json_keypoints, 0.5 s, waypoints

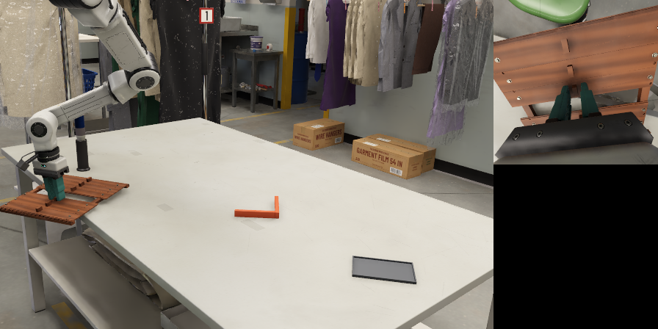R 342 282 24, 10 0 -99, -44 89 -5, 22. Base. Camera -189 -1248 644, 61 72 -32, 77 -64 3
{"arm": {"points": [329.8, 283.0, 142.9, 351.4, 263.6, 24.6, 332.8, 301.2, 22.5]}, "base": [0.0, 0.0, 0.000]}

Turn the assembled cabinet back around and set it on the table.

{"arm": {"points": [329.8, 283.0, 142.2, 346.5, 273.5, 23.4, 337.6, 291.3, 22.4]}}
